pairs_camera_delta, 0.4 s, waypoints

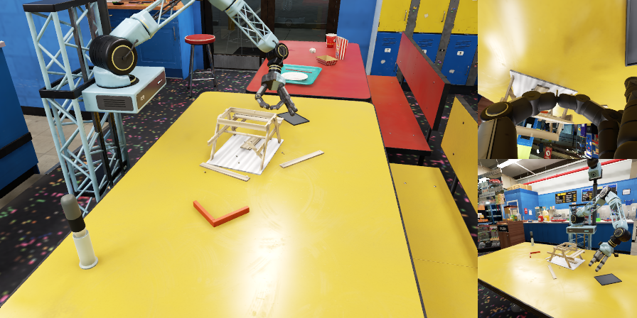R 144 -234 1713, -14 98 -16, 99 14 0, 0, tips 0 -13 158, 30 111 168, 0 10 160, -30 114 166. Base. Camera 729, -1 -87 -49

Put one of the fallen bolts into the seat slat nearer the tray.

position x=-70 y=-1 z=-54 rotation rx=-19.4 ry=-2.0 rz=-0.6 thumb thumb_x=+0 thumb_y=+0 thumb_z=+0 index index_x=+0 index_y=+0 index_z=+0 middle middle_x=+0 middle_y=-2 middle_z=-1 ring ring_x=+0 ring_y=+3 ring_z=-2 | base forward=+0 left=+0 turn_left=+0.0
